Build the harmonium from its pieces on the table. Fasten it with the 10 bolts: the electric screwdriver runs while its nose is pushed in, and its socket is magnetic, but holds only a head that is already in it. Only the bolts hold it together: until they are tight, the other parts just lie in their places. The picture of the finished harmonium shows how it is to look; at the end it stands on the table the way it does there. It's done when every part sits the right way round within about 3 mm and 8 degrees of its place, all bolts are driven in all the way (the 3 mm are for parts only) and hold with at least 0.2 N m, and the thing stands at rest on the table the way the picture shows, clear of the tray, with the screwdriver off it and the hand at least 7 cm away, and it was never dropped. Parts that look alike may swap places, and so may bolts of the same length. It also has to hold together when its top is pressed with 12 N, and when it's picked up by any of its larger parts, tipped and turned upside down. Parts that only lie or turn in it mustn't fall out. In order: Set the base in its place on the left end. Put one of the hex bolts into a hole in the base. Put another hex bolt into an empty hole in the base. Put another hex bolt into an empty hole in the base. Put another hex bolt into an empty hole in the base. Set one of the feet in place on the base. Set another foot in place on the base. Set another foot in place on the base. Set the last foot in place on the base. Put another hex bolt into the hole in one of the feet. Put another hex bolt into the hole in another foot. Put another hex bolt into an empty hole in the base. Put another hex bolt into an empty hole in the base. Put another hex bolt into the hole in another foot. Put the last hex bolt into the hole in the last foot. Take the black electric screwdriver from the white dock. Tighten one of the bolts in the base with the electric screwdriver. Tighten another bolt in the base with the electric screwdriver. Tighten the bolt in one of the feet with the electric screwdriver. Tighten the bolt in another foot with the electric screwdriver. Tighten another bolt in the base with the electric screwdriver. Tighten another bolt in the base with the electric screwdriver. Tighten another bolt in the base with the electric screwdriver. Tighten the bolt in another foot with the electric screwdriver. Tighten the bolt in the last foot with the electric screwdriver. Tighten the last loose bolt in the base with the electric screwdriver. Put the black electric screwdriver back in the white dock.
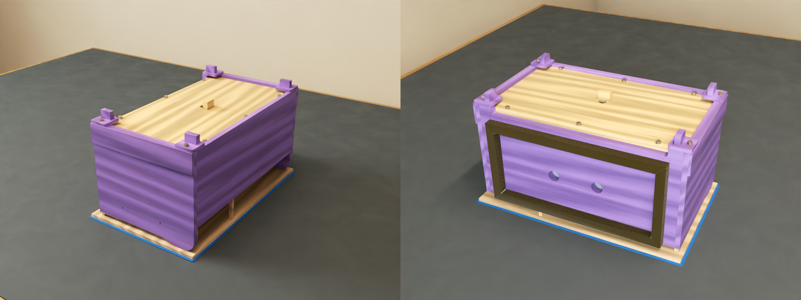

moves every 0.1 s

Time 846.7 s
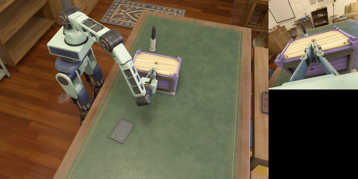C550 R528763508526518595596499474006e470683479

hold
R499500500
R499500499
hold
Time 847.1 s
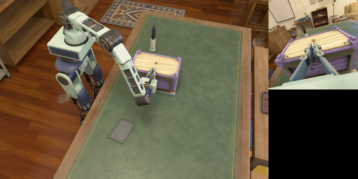C550 R527763507526518595596499474006e469682479

R500501499
hold
R501501499
R501501500
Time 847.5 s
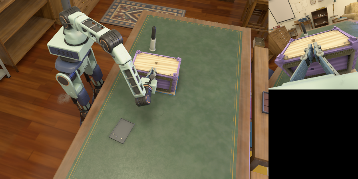C550 R528763507526518595596499474006e469683479

R500501501
R499501501
hold
hold
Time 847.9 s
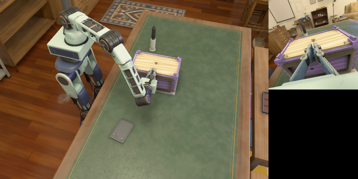C550 R528764507526518595596499474006e470683479

hold
hold
hold
hold
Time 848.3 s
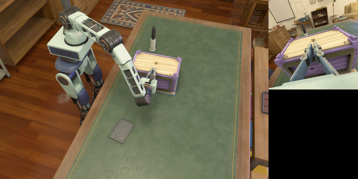C550 R528764507526518595596499474006e470683479

hold
hold
hold
hold
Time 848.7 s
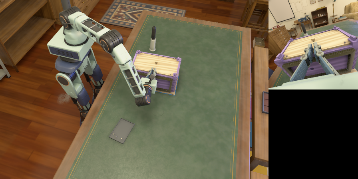C550 R528764507526518595596499474006e470683479

hold
hold
hold
hold
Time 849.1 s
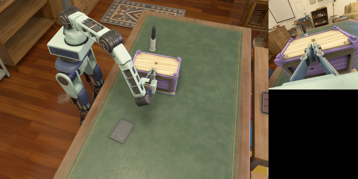C550 R528764507526518595596499474006e470683479

hold
hold
hold
hold
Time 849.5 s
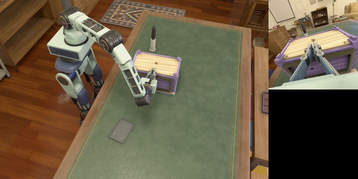C550 R528764507526518595596499474006e470683479

hold
hold
hold
hold
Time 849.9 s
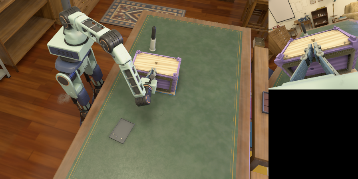C550 R528764507526518595596499474006e470683479

hold
R500501500
hold
R500501500
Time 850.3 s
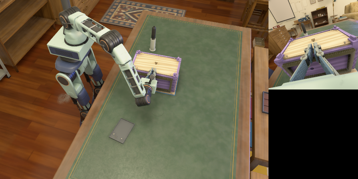C550 R528764507526518595596499474006e470683479

R500501500
R500502500500500500514
R500502500500500500507
hold
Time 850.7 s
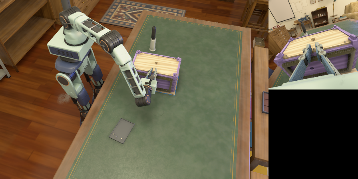C550 R528765507526518595596499474016e470684479

hold
hold
hold
hold
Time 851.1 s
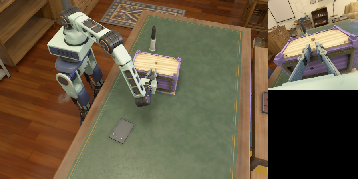C550 R528765507526518595596499474016e470684479

hold
hold
hold
hold
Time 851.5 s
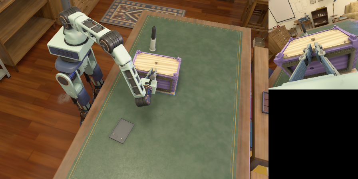C550 R528765507526518595596499474013e470684479

hold
hold
hold
hold
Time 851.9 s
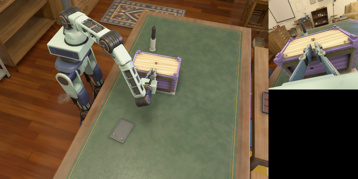C550 R528765507526518595596499474013e470684479

hold
hold
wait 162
R500499500
R500497499
